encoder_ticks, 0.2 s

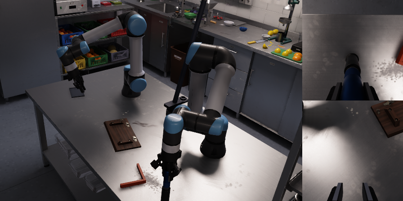R joints -20 3 111 91 82 19, 478 -394 932, -30 26 -92, 64 76 0, 30. L joints -31 5 109 114 90 -31, 553 560 949, 0 -1 -100, 0 -100 1, 32. Camera 1267 1269 1892, -56 -67 -50, -79 62 5
1822,2083,3306,3089,2983,2260,30,1691,2103,3285,3341,3068,1691,32

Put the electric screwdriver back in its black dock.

1822,2083,3306,3089,2983,2260,30,1691,2103,3286,3341,3068,1691,57
